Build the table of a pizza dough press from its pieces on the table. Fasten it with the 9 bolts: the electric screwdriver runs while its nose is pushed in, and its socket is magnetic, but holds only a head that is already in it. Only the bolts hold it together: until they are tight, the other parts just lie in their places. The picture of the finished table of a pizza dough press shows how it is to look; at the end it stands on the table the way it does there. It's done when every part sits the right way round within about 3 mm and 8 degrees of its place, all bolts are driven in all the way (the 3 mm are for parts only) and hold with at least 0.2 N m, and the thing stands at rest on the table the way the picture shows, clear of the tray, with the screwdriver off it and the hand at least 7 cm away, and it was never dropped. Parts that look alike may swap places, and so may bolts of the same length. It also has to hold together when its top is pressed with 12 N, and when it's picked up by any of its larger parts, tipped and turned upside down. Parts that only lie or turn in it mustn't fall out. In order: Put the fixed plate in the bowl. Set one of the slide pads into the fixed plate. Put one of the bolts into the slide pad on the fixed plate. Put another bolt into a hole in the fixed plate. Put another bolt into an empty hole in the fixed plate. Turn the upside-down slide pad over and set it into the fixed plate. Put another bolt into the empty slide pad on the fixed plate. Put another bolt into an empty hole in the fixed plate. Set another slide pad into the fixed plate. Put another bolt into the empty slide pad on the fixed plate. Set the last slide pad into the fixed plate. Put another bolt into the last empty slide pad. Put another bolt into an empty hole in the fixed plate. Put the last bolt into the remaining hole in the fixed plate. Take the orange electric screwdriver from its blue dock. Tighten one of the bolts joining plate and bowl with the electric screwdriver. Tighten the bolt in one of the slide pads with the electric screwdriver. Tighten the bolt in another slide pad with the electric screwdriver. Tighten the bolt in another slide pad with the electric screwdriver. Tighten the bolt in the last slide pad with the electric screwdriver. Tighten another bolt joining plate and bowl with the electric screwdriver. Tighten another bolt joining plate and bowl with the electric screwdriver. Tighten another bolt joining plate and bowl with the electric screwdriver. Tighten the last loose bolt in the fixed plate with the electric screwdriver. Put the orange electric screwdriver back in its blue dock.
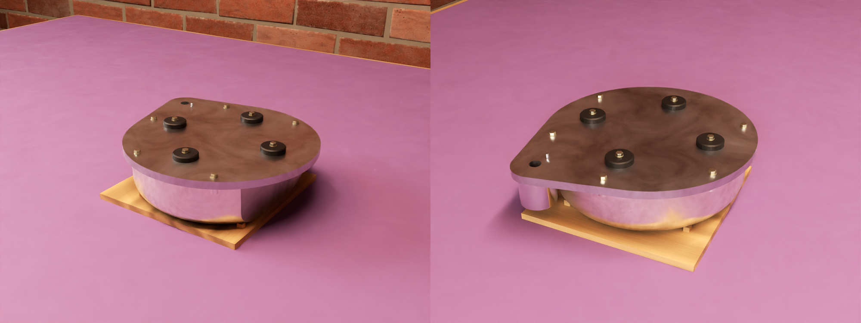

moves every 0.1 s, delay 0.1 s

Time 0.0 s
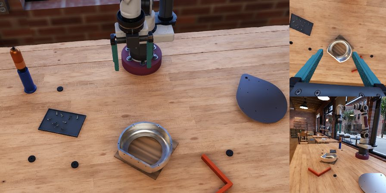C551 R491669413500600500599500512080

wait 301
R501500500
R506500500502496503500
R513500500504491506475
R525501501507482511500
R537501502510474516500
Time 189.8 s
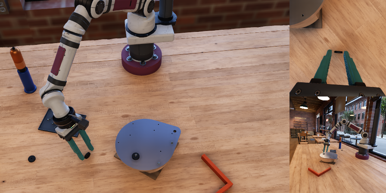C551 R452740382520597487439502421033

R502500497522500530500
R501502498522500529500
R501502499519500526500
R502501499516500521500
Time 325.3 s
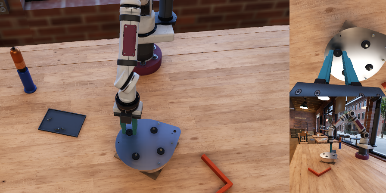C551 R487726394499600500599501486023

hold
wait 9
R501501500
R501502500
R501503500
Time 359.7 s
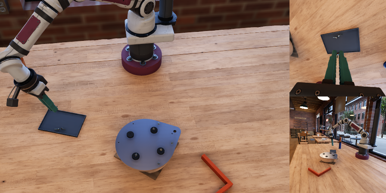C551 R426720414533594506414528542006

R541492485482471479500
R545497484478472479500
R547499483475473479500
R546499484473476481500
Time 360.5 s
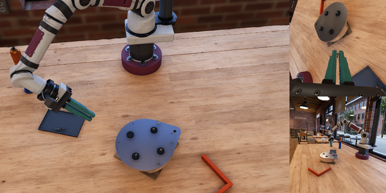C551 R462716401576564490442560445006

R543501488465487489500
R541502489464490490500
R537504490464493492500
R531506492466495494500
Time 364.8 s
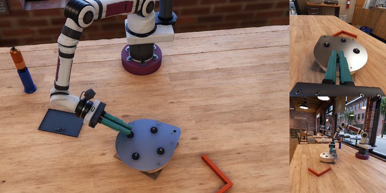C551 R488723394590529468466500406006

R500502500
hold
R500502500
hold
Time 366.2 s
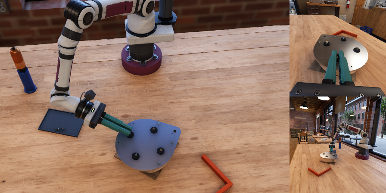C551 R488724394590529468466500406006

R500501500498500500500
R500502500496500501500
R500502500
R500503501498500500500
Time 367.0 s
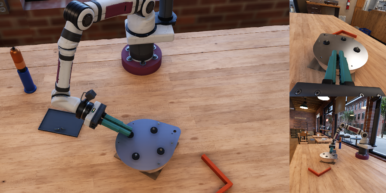C551 R488725394590529467466496406006

hold
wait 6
R500500500500500500505
hold
hold
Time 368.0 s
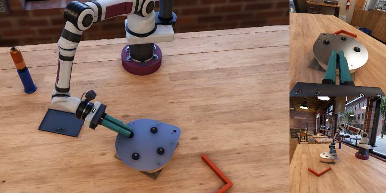C551 R488725394590529467466496406011

hold
hold
hold
hold
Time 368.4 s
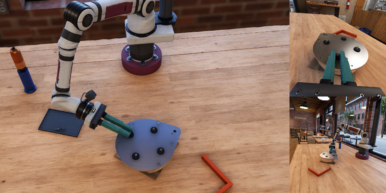C551 R488725394590529467466496406011

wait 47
R500496500
R499491500
R498486501497498503500
R495484501493495506503
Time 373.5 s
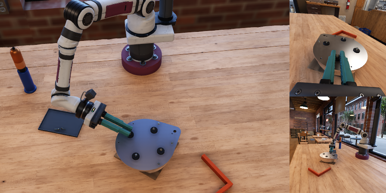C551 R488723394590529467466495406011

R489487502486490512500
R483492504479485517500
R477496505475480521500
R474499505473478522500
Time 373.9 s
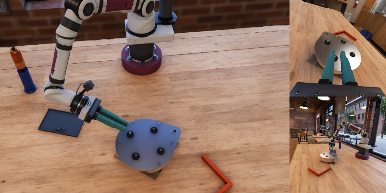C551 R483718396588540473486468406014

R472500506473476522500
R471500506473475522500
R470501506474473521500
R470501506475472521500
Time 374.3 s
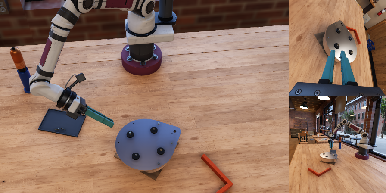C551 R471718398579558483531437429014

R469502507476471520500
R468503508477470519500
R468505508478469519500
R469507509479468519500
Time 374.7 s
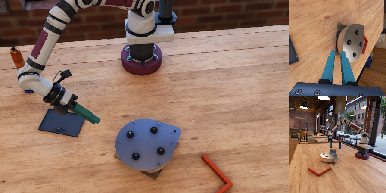C551 R457719401566575491571434475014

R470509509480467518500
R470510508481466518500
R471512507483465518500
R471513506484464518500
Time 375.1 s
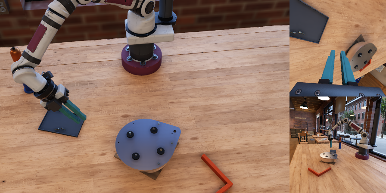C551 R444723405548588495584456531014

R471516507486463518500
R472519507487463518500
R475523507489465517500
R479525506491467515500
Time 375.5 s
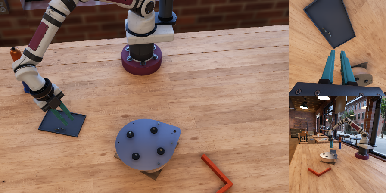C551 R432730408527596496562486577014

R485522505494475512500
R491518503496485508500
R496511502498493504500
hold
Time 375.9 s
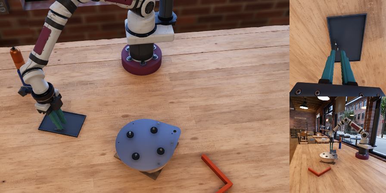C551 R427738409515599494537500593014

hold
hold
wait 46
R500501500500500500496
R501504499
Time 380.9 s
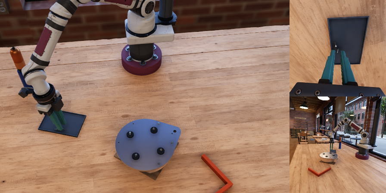C551 R427739409514599494535501594014

R501506499
R500506500
R500506500
R500506500
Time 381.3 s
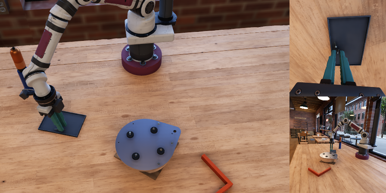C551 R427741409514599494535501594010

R500505500
R500503500
R500502500
hold
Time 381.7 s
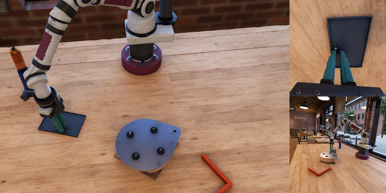C551 R427743409514599494535501594010

hold
R500500500500500500497
hold
hold
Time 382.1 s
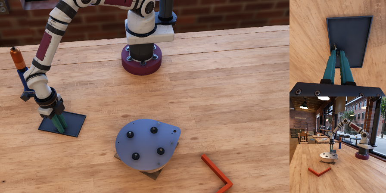C551 R427743409514599494535501594007

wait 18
R501499500
R503499501
R506499501
R508500501
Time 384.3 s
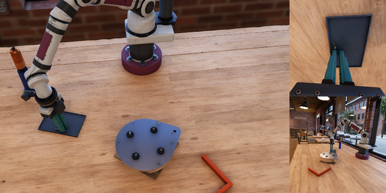C551 R428743409514599494535501594007

R506501501
R503502500
hold
R500501500500500500504
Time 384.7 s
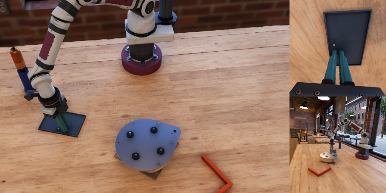C551 R430743410514599494535501594007

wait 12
R500500500
R500499500
R500497501500501500504
R498495501500503500500
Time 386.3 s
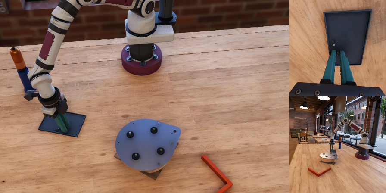C551 R430743410514599494535501594011

R496494502500504500500
R495496502500504500500
R496498502500504500500
hold
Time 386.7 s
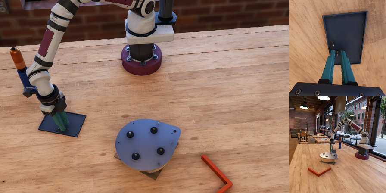C551 R428741410514599493540501592015

hold
hold
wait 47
R500501500500500500496
R500502500
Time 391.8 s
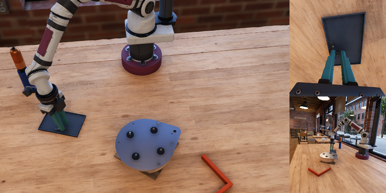C551 R428741411514599493541501591015

R499503500
R499504500500500500507
R499504500
R500504500
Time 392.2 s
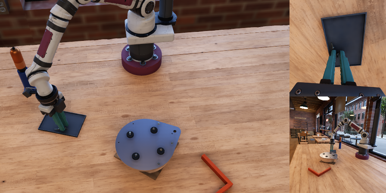C551 R428743411514599493541501591011

R500503500
hold
R500501500500500500497
R500501500500500500504
hold
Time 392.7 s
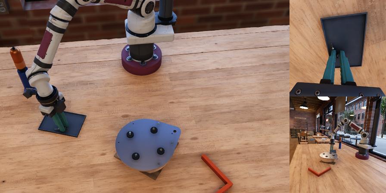C551 R428743411514599493542501591011

hold
R500501501500500500507
hold
hold
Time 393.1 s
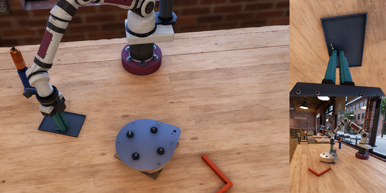C551 R428743411514599493542501591007

R500501500
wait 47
R500500500
R501496500
R501488499501501499500
R503474498502507497500
R506463497503514494500
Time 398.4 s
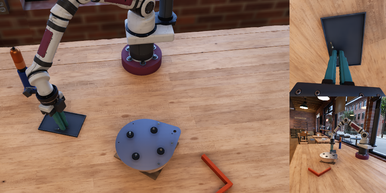C551 R428740411514599494543500590007

R510459496505522490500
R515461494507529487500
R519467492509535485500
R521474490511537483500
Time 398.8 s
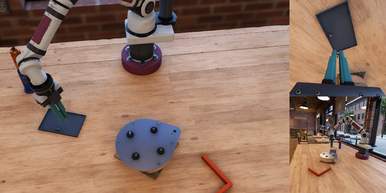C551 R433723409526596494571486569007

R521484489512536483500
R522491489513534483500
R523495489514535482500
R524497489516535482500
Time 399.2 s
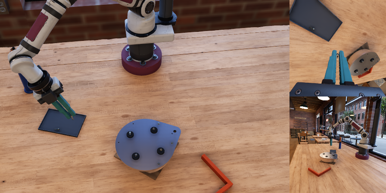C551 R441717405542591493588462528007

R524499488516533482500
R524500488517531483500
R524500489518530483500
R524500489518529482500
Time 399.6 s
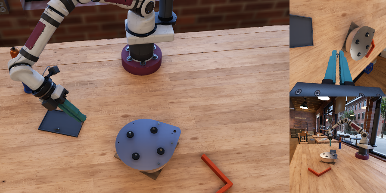C551 R452717399561578489573439469007

R524500489520529480500
R524500488521529479500
R524500488522528480500
R523500489522526480500
